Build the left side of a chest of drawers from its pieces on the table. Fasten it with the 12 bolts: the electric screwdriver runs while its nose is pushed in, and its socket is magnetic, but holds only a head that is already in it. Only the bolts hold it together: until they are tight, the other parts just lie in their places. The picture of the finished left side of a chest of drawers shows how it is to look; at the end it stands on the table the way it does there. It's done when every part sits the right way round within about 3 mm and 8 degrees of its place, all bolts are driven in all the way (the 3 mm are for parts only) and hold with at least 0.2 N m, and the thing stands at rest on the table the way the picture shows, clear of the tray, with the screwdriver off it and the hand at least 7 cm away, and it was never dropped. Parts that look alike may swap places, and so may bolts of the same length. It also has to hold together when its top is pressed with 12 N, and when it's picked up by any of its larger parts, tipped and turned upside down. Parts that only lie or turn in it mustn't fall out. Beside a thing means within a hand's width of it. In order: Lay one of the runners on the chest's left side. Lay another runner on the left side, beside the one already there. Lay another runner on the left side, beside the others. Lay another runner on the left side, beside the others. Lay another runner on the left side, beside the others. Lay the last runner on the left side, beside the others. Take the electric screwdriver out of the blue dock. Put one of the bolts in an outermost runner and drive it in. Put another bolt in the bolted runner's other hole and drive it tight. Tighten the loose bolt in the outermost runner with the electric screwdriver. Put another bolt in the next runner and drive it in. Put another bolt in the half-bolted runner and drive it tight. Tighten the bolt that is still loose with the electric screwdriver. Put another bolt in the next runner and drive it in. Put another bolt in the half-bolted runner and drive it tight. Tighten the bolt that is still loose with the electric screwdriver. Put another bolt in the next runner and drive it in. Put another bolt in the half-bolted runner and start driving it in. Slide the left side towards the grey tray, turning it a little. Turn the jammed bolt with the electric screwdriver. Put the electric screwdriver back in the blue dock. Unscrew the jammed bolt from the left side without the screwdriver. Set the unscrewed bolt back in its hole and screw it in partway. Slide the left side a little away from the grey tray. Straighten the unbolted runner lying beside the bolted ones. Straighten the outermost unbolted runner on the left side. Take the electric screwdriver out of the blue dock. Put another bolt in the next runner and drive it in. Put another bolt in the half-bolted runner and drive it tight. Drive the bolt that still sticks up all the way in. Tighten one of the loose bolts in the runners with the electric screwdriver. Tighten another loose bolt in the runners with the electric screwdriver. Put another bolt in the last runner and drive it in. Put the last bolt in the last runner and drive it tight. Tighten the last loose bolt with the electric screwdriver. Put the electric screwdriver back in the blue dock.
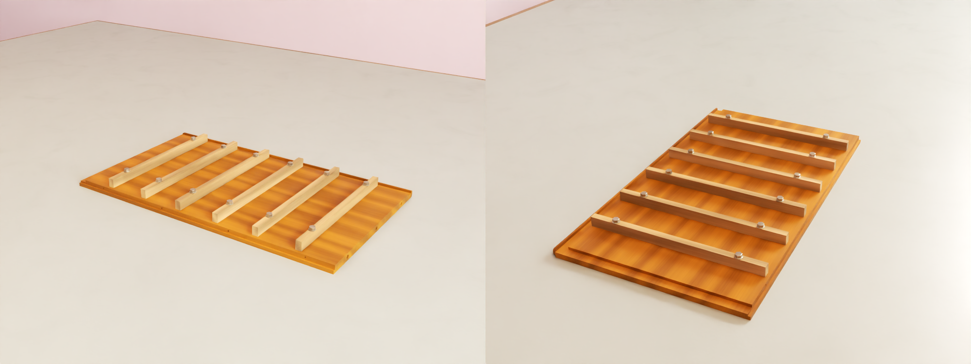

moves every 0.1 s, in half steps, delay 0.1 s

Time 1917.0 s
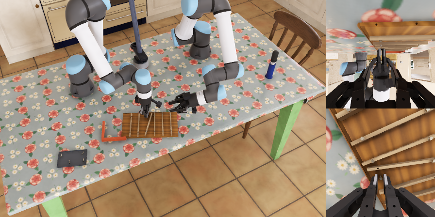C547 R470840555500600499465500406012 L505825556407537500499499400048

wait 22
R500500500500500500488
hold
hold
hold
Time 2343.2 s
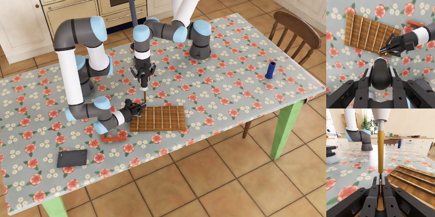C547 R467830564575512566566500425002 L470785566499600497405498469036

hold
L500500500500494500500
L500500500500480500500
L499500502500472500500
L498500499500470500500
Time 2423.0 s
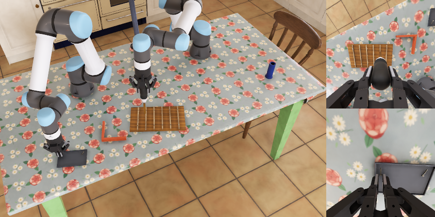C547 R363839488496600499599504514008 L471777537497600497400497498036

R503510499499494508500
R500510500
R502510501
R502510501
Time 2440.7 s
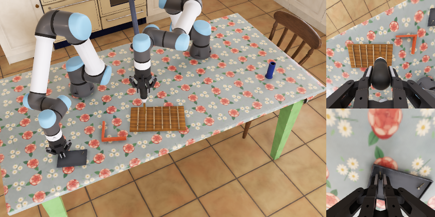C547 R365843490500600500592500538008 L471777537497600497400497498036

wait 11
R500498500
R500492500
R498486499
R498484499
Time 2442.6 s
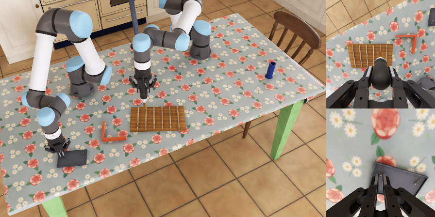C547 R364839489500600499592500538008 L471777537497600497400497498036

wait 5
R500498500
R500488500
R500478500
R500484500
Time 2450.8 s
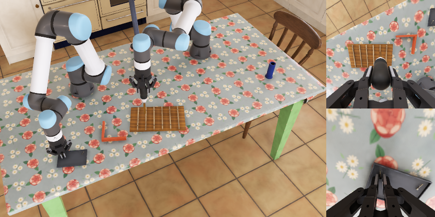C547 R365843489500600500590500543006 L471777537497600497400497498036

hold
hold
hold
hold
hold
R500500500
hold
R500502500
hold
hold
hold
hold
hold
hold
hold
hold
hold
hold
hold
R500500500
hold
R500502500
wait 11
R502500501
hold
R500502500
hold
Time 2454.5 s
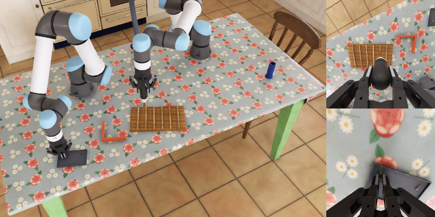C547 R365843489500600500590500543006 L471777537497600497400497498036

hold
hold
hold
hold
hold
hold
hold
R500500500
hold
R500502500
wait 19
R500502500500500500503
hold
hold
hold
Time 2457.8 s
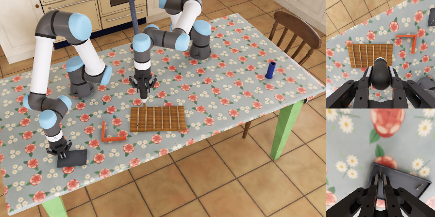C547 R365843489500600500590500543008 L471777537497600497400497498036

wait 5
R500498500
R500492500
R498486499
R498484499
R498486499
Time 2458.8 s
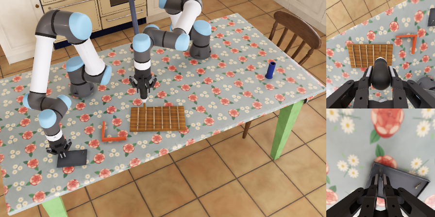C547 R365841489500600500590500543008 L471777537497600497400497498036

R498486499
R496490498
R498494499
hold
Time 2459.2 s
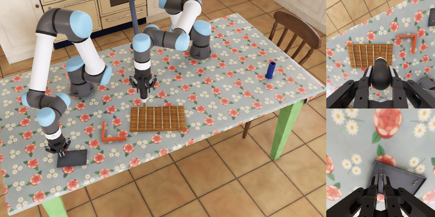C547 R365839489500600500590500543008 L471777537497600497400497498036

hold
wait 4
R500498500
R501484498
R505468493502502501500
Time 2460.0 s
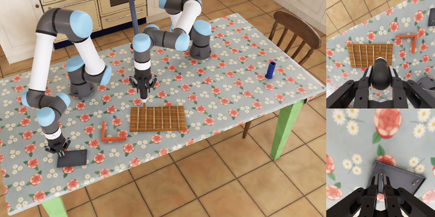C547 R365838489500600500590500543008 L471777537497600497400497498036

R518462479507512503500
R531466465516526507500
R541476451526536509500
R548486445529538508500
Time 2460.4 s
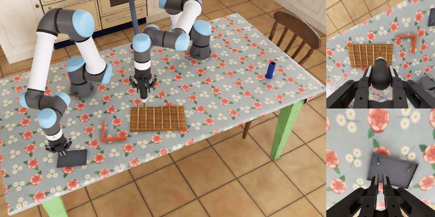C547 R370830483497600508595501530008 L471777537498600497400497498036

R545496448524532504500
R537502455517522501500
R524512471509510500500 L500498500
R513516486
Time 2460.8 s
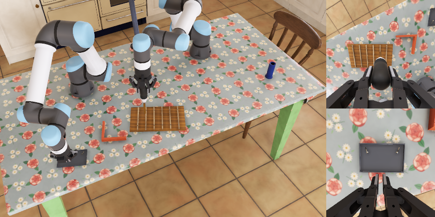C547 R379830473497597525600501510008 L471777537498600497400497498036

hold
R500504500
hold
L500498500
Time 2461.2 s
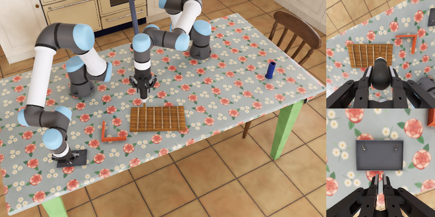C547 R380831472497597525600500510008 L471777537497600497400497498036

R500500500
hold
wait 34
R497502503
R490504513496496500500
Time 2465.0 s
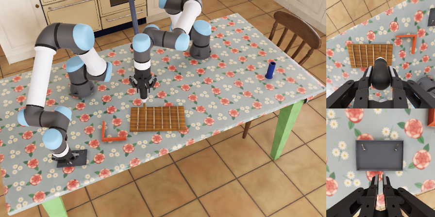C547 R379832472497597525600500510008 L471777537497600497400497498036

R481506524492490499491
R471508535486480498500
R463512549482472496500
R457514558476464494500
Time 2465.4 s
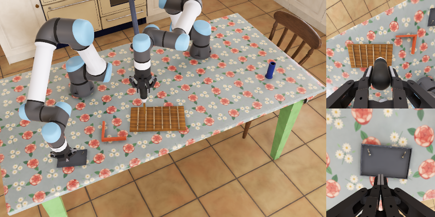C547 R374833478496598517598500521000 L471777537497600497400497498036

R456518559475462493500
R458518556479470493500
R467518545487482494500
R479518528495492498500
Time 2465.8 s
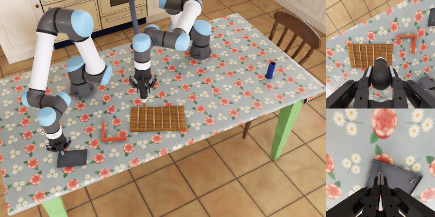C547 R365837490500600501590500543000 L471777537497600497400497498036

R489516515
R495508507 L500498500
hold
R500500500
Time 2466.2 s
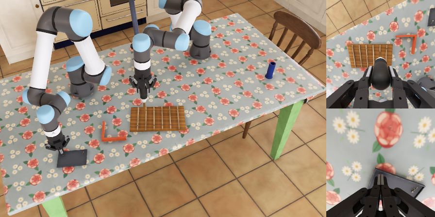C547 R363840493500600499589500545000 L471777537497600497400497498036

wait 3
R500502500
R500506500
R500510500
R500512500
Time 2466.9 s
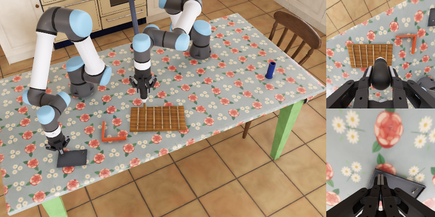C547 R363841493500600499589500545000 L471777537497600497400497498036

R501508498
R502502495
R504500491
R504500491
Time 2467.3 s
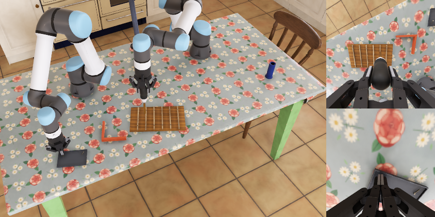C547 R363842493500600499589500545000 L471777537497600497400497498036

R504500491
R503500493
R505500493
R505500493
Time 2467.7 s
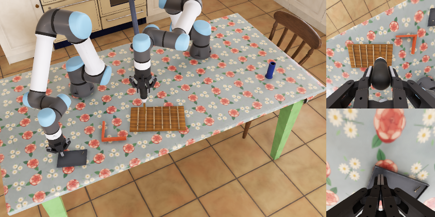C547 R364842491500600499589500545000 L471777537497600497400497498036

R502500495
hold
hold
hold
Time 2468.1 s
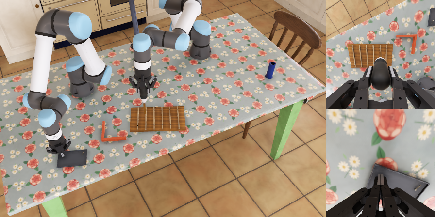C547 R365842490500600499589500545000 L471777537497600497400497498036

hold
hold
R501494498
R504480495
R516468488500500500514
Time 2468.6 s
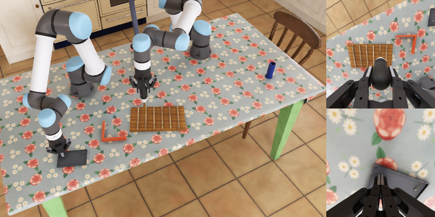C547 R365841490500600499589500545000 L471777537497600497400497498036

R538460473500500500510
R553458458
R560462454
R557468460
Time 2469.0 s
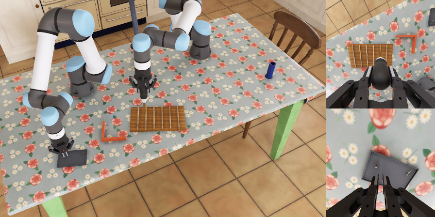C547 R372833484500600499589501545010 L471777537498600497400497498036

R542476470
R526486481
hold
L500498500
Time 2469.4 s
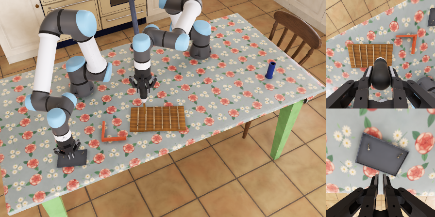C547 R381828477500600499589501545010 L471777537498600497400497498036

hold
R500500500
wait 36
R500500500500502500500
R497500503500510500500
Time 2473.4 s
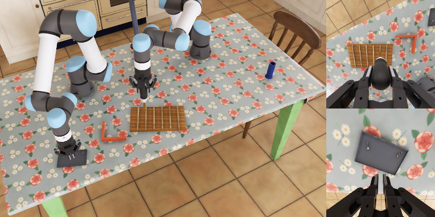C547 R382828477500600499589500545010 L471777537497600497400497498036

R493502506500522500500
R490504509500540500500
R487506510500554500500
R487506510500564500500
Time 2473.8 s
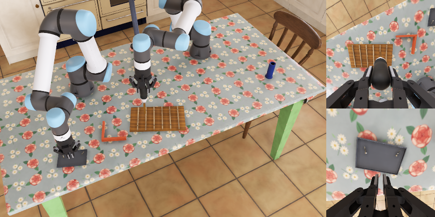C547 R380829479500600499597500523010 L471777537497600497400497498036

R487504510500570500500
R489504510500570500500
R489506510500570500500
R488504508500572500500
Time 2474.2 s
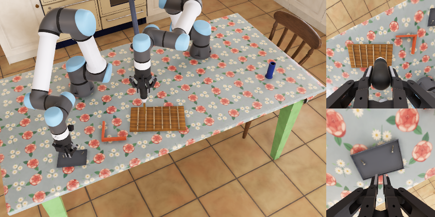C547 R377830481500600499596500471010 L471777537497600497400497498036

R488504508500572500500
R490504509500570500500
R492504509500570500500
R490504509500570500500
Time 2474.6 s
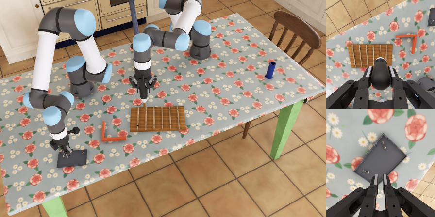C547 R375831483500600499567499426010 L471777537497600497400497498036

R490504509500572500500
R490504507502572501500
R490504507500570500500
R490506509500570500500
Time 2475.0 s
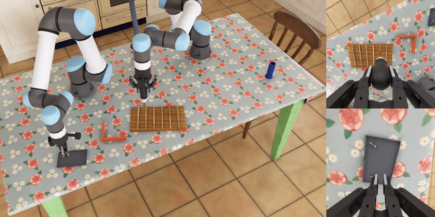C547 R373832484500600499519499402010 L471777537497600497400497498036

R490506509500572500500
R490506507500572500500
R490504509500570500500
R489504510500570500500
